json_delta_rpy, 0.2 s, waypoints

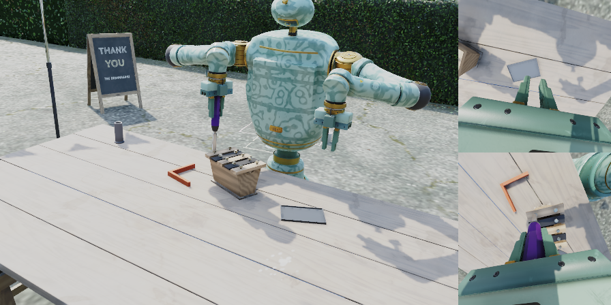R 457 -111 279, 1 -1 -100, -93 37 -1, 28. L 418 311 239, 0 0 -100, 1 100 0, 20. Base. Camera 1628 649 692, -80 -47 -38, -52 85 4

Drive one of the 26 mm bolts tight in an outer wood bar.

{"right": {"position": {"x": -0.3, "y": 0.5, "z": -4.4}, "rotation": {"roll": 0.6, "pitch": 0.3, "yaw": 0.0}, "grip": 0.00}, "left": {"position": {"x": 0.4, "y": -0.2, "z": 0.0}}}
